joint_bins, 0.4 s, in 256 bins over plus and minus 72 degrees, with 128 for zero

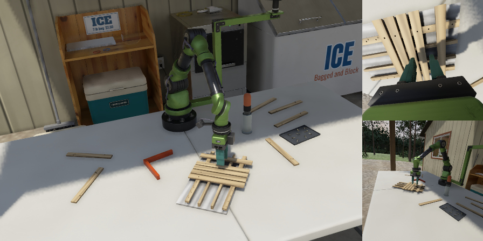R joints -16 32 -13 99 -7 58 -69, 437 49 825, 0 0 -100, -80 60 0, 35. Camera 1477 -346 1622, -85 20 -49, 27 96 -8

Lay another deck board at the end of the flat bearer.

125 129 127 126 128 129 134 95
